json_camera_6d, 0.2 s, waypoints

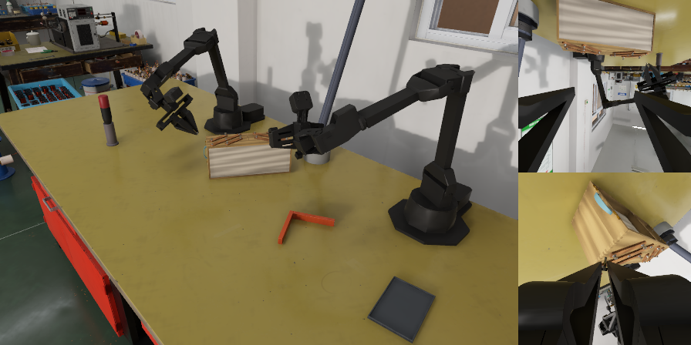R -212 -138 1234, 72 67 16, 56 -70 44, 6. L 63 -112 1040, -40 -20 90, -91 18 -36, 66. Camera 664, 1 -86 -50
{"right": {"position": [-0.212, -0.138, 1.234], "rotation": [-0.408, 0.228, 0.884, 0.557, -0.705, 0.439], "gripper": 0.006}, "left": {"position": [0.063, -0.112, 1.040], "rotation": [0.090, 0.963, 0.255, -0.914, 0.182, -0.364], "gripper": 0.066}}

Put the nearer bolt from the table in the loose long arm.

{"right": {"position": [-0.193, -0.142, 1.218], "rotation": [-0.423, 0.451, 0.786, 0.451, -0.647, 0.615], "gripper": 0.000}, "left": {"position": [0.063, -0.112, 1.040], "rotation": [0.090, 0.963, 0.255, -0.914, 0.182, -0.363], "gripper": 0.066}}
